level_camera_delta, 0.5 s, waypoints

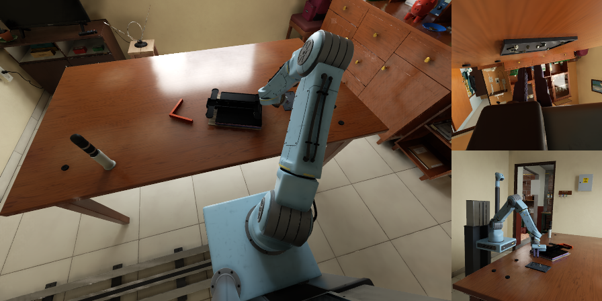R 314 603 694, 65 59 49, -60 1 80, 11. Base. Camera 658, 0 84 54, 100 0 0

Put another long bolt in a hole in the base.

R500511499500500500500 B500500500
